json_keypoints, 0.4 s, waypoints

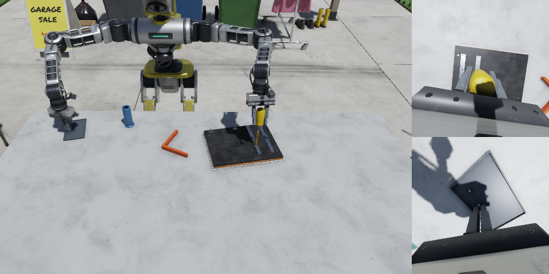R 425 -442 19, 0 0 -100, 21 98 0, 4. L 548 452 164, 37 4 -93, 9 -100 0, 37. Base. Camera 1570 227 978, -75 0 -66, -1 100 0
{"right": {"points": [425.6, -441.4, 139.0, 422.7, -453.4, 19.0, 427.8, -429.6, 19.0]}, "left": {"points": [503.5, 447.4, 275.7, 551.0, 423.2, 164.4, 545.6, 480.2, 164.5]}, "base": [0.0, 0.0, 0.000]}

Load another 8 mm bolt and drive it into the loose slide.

{"right": {"points": [418.8, -438.6, 136.1, 415.3, -452.1, 16.1, 421.0, -425.5, 16.1]}, "left": {"points": [503.3, 447.5, 272.1, 549.6, 428.1, 160.5, 545.2, 475.3, 160.5]}}
